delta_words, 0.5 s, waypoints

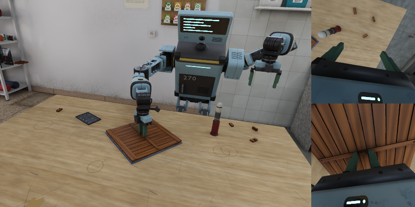R -45 610 952, 1 100 1, 58 0 -81, 32. L 578 317 1006, 0 100 -1, 97 0 -23, 110. Base. Camera 646, 2 41 91, 100 -4 0

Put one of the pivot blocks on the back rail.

R up 30 tipaway 0 B500500500
